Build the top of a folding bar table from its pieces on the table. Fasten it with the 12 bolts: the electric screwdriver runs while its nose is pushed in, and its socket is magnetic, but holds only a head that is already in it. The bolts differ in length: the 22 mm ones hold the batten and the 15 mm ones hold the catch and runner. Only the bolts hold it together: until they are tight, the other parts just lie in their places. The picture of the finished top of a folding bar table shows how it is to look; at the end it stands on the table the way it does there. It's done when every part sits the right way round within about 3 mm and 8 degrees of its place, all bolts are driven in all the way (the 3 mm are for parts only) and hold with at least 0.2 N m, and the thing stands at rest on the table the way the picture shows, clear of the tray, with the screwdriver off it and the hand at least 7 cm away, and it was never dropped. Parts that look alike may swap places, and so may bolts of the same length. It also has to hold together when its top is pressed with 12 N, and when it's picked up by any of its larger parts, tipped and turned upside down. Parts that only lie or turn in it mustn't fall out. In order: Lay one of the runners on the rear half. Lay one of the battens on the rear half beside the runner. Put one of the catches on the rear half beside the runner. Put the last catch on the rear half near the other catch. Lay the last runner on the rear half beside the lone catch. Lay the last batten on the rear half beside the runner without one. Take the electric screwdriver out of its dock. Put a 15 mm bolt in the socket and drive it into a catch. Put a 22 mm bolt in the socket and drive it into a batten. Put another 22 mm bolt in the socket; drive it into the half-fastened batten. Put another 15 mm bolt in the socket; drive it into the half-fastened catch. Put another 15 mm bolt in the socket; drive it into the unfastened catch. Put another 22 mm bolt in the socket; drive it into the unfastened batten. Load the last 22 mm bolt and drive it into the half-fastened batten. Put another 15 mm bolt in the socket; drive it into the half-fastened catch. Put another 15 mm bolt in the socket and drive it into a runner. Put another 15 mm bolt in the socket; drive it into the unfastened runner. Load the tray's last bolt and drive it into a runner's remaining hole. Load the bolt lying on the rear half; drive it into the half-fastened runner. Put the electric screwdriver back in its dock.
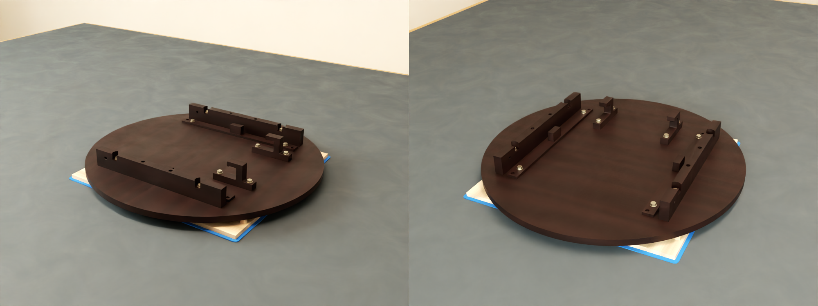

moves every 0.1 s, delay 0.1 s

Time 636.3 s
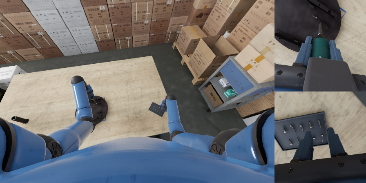C560 R563735337499600498586500449034e555649263 L399701354500600500586500552036e430642281

hold
hold
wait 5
R500500500500500500476 L500500499
R500502500 L500502499
R500504500 L500503498
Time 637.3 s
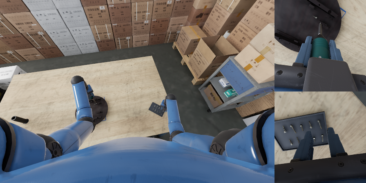C560 R563736337499600498586500449034e555649263 L399701354500600500586500552036e430642281

R500507500 L501503499
R500509500 L501503499
R500511500 L500502500
R500511499 L500501500
R501510500 L500501500
